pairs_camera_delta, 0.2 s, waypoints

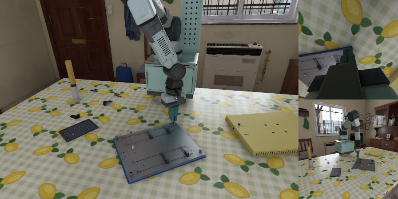R 108 80 875, 4 88 46, 93 -21 31, 5. Camera 1282, -4 -88 -46

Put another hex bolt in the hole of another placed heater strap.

position x=+0 y=-3 z=-1 rotation rx=+0.0 ry=+0.0 rz=+0.1 grip=+1
